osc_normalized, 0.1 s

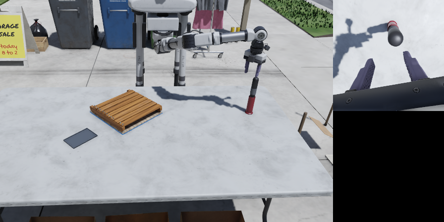R 626 482 1031, 0 -1 -100, 74 67 -1, 56. Base. Camera 2082 -106 1727, -84 7 -54, 6 100 2

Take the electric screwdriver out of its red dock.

[-0.009, 0.058, -0.014, 0.000, 0.000, 0.000, -0.03, 0.000, 0.000, 0.000]
